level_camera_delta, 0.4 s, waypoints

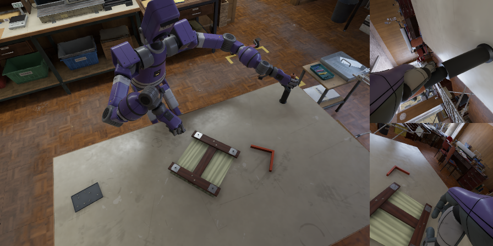R -89 828 592, 0 100 0, 83 0 -56, 11, tips 18 29 106, 18 66 108, 6 43 74, -10 40 66. L 644 961 1067, 88 32 36, -36 -7 93, 0, tips 58 -99 78, 23 -73 102, 5 -69 101, -13 -66 97. Base. Camera 1119, -4 79 61, 100 5 0

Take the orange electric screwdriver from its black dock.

R500500500500500500499t500500500i500500500m500500500r500500499 L503501499502501503500t498500500i499508495m500507494r500507494 B500500500
